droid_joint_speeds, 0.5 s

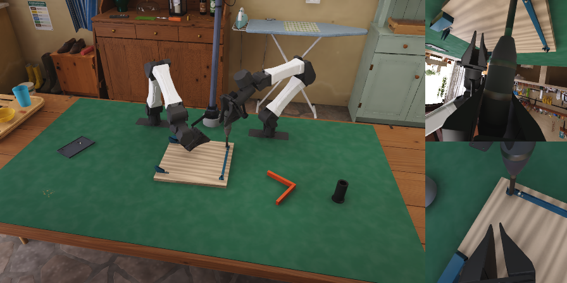R joints 38 23 106 52 51 87, 245 24 64, -40 49 -77, 76 64 2, 12. L joints 53 -46 144 21 98 5, 243 97 158, 64 -60 -48, 68 73 0, 35. Camera 1441 267 916, -80 -15 -58, -18 98 0

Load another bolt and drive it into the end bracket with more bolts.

[0.16, 0.10, -0.14, 0.35, 0.37, -0.59, 0.83, 0.00, 0.03, 0.01, -0.01, 0.00, 0.01, 0.67]
